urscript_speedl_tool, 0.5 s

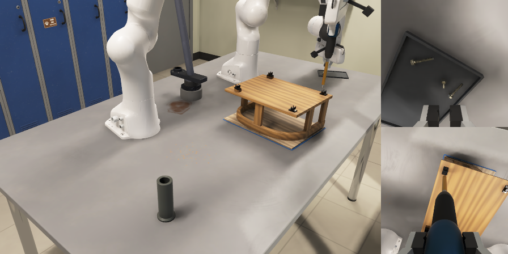R 478 257 1158, 2 100 -2, -50 0 -87, 34. L 729 574 1759, 0 100 0, -29 0 96, 10. Camera 620, 0 47 88, 100 0 0

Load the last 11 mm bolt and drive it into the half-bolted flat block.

speedl(in_tool([0.000, 0.000, 0.012, 0.00, 0.00, 0.00]), a=5) # right
rq_move(254) # right
speedl(in_tool([0.007, -0.002, 0.010, 0.00, 0.00, 0.00]), a=5) # left
rq_move(222) # left
